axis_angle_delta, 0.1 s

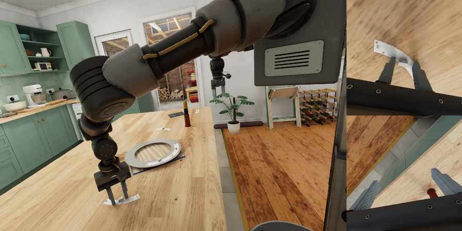R 510 -334 205, 0 0 -100, 0 100 0, 110. L 503 491 17, 0 0 -100, 29 96 0, 35. Base. Camera -26 692 440, 67 -69 -28, -74 -66 -15

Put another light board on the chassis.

right position: 0.0 0.0 0.0
left position: 0.0 0.0 0.0; gripper: 0.3
base: 0.0 0.0 0.0
